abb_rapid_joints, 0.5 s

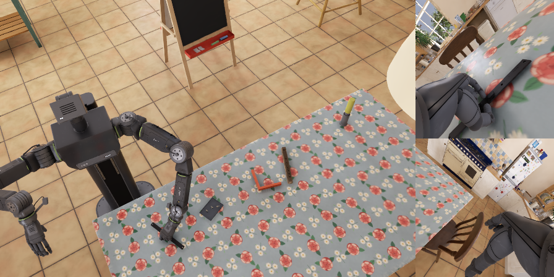R joints 126 63 -99 111 -94 81 -131, 504 -261 1196, 0 0 -100, 100 0 0, 81, tips 13 -10 103, 18 89 104, 3 89 105, -11 90 102, -24 88 86. L joints 87 38 -140 83 0 15 76, 507 178 759, 2 -4 -100, -37 93 -5, 7, tips 14 -25 90, 15 -51 92, 6 -37 55, -8 -35 49, -18 -34 44. Torso joints 733. Base. Camera 1277 179 2513, -57 20 -80, 42 91 -6
T_ROB_R: MoveAbsJ [126.0,62.9,-99.3,111.4,-94.2,80.6,-131.1], vmax, fine, tool0;
T_ROB_R: g_MoveTo 80.6;
T_ROB_R: Set_thumb [12.5,-10.3,103.3];
T_ROB_R: Set_index [17.8,89.0,104.3];
T_ROB_R: Set_middle [3.3,89.5,105.3];
T_ROB_R: Set_ring [-10.6,89.9,102.2];
T_ROB_R: Set_little [-23.7,87.8,85.8];
T_ROB_L: MoveAbsJ [87.0,38.1,-139.5,82.7,-0.1,15.4,75.9], vmax, fine, tool0;
T_ROB_L: g_MoveTo 6.8;
T_ROB_L: Set_thumb [14.5,-24.8,89.9];
T_ROB_L: Set_index [15.0,-51.4,91.9];
T_ROB_L: Set_middle [5.6,-37.0,54.7];
T_ROB_L: Set_ring [-8.0,-35.4,49.1];
T_ROB_L: Set_little [-17.7,-34.0,44.5];
Set_torso [733.5];
Set_base [0.0,0.0,0.0];

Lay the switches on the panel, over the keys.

T_ROB_R: MoveAbsJ [126.0,62.9,-99.3,111.3,-94.1,80.7,-131.2], vmax, fine, tool0;
T_ROB_L: MoveAbsJ [80.0,34.7,-128.3,66.8,-21.4,43.5,72.0], vmax, fine, tool0;
T_ROB_L: g_MoveTo 3.0;
T_ROB_L: Set_thumb [14.2,-26.4,89.3];
T_ROB_L: Set_index [15.8,-47.1,89.1];
T_ROB_L: Set_middle [5.6,-37.0,55.2];
T_ROB_L: Set_ring [-8.1,-34.8,48.8];
T_ROB_L: Set_little [-17.5,-33.5,45.0];
Set_base [0.1,-0.2,0.0];
